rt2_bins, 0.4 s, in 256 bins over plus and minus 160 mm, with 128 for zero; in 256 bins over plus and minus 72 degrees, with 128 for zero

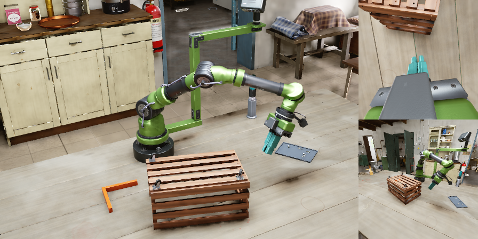R 400 280 146, 2 -47 -88, -100 -4 0, 6. Camera 1514 -548 981, -81 36 -46, 42 90 -4

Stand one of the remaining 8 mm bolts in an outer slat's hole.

0 158 67 157 83 125 129 255
